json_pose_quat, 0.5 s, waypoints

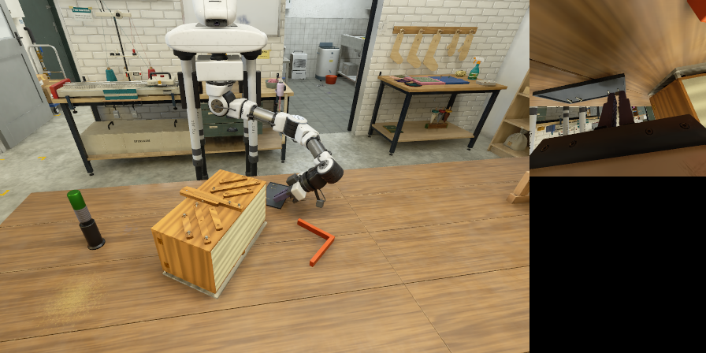R 715 174 796, -34 -66 -67, 89 -46 0, 6. Base. Camera 1471 -5 1380, -83 14 -54, 16 99 2
{"arm": {"position": [0.715, 0.174, 0.796], "rotation": [0.213, 0.780, 0.474, -0.349], "gripper": 0.006}, "base": [0.000, 0.000, 0.000]}

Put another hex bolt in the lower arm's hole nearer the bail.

{"arm": {"position": [0.754, 0.119, 0.987], "rotation": [0.071, 0.854, 0.504, -0.106], "gripper": 0.000}}
